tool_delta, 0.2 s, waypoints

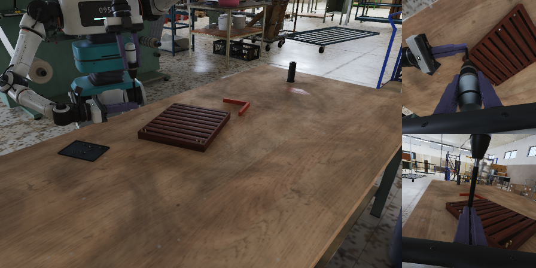R -264 461 1097, 87 6 49, 50 0 -87, 2. L -252 299 1097, 17 94 -29, 87 0 50, 37. Base. Camera 559, 0 47 88, 100 0 0

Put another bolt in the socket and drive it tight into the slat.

R501500500500500500520 L500500500500500500463 B500500500
